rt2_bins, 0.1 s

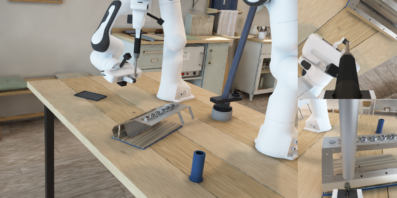R 414 -194 173, -25 95 -21, 97 25 0, 2. L 411 -181 388, 1 -1 -100, 59 81 0, 28. Camera 1229 1119 595, -54 -78 -31, -83 55 8

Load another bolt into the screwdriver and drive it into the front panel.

0 128 128 128 128 128 128 254 128 128 125 128 128 128 255
